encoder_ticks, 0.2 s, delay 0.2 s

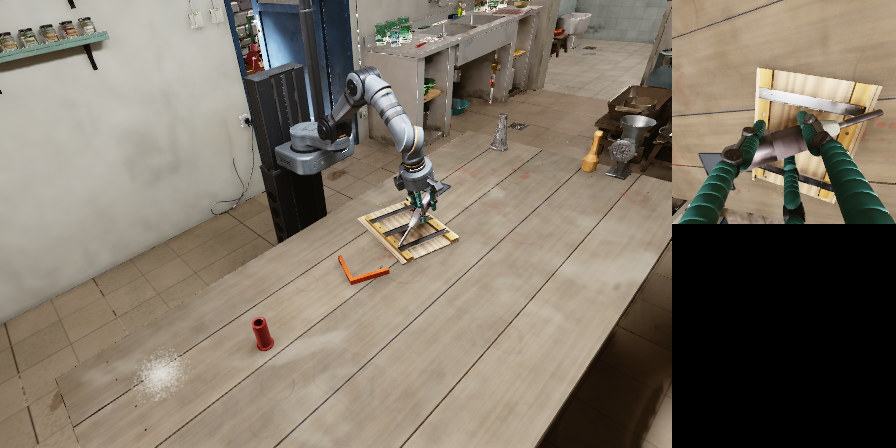R joints -5 15 39 89 1 65 108, 626 22 882, 1 26 -96, 55 -81 -21, 52. Torso joints 704. Base. Camera 1296 -894 1657, -64 51 -58, 67 73 -10
1986,2223,2490,3063,2056,2788,3276,52,704,0,0,2048

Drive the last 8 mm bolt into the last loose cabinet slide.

2006,2246,2496,3119,2011,2726,3235,12,704,0,0,2048
